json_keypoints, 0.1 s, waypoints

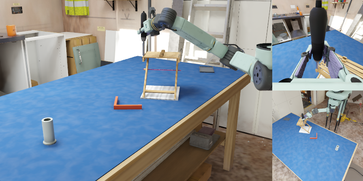R 892 -180 333, 82 -46 -34, -48 -88 0, 28. Base. Camera 27 1085 529, 56 -77 -32, -81 -58 -1
{"arm": {"points": [792.9, -125.5, 373.4, 903.4, -159.0, 332.9, 880.2, -201.2, 333.1]}, "base": [0.0, 0.0, 0.000]}

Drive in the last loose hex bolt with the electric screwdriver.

{"arm": {"points": [794.9, -125.1, 370.5, 897.7, -171.6, 328.4, 887.5, -189.6, 328.6]}, "base": [-0.1, 0.4, 0.000]}
